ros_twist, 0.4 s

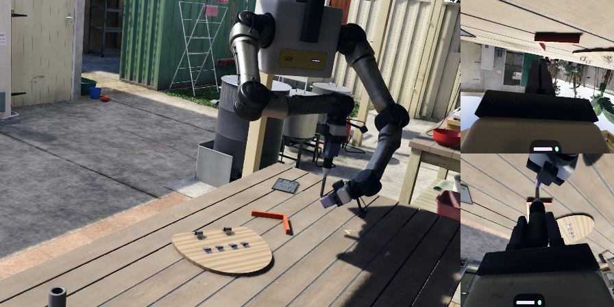R 369 2 304, 0 0 -100, 98 -20 -1, 31. L 381 15 113, -56 -52 -65, 68 -73 0, 2. Base. Camera 1803 -1072 801, -86 41 -30, 39 91 13

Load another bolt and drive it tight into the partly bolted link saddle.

right_twist: {linear: {x: 0.000, y: 0.000, z: -0.006}, angular: {x: 0.00, y: 0.00, z: 0.00}}
right_gripper: {position: 0.000}
left_twist: {linear: {x: 0.000, y: 0.000, z: 0.000}, angular: {x: 0.00, y: 0.00, z: 0.00}}
left_gripper: {position: 0.003}
cmd_vel: {linear: {x: 0.000, y: 0.000}, angular: {z: 0.000}}
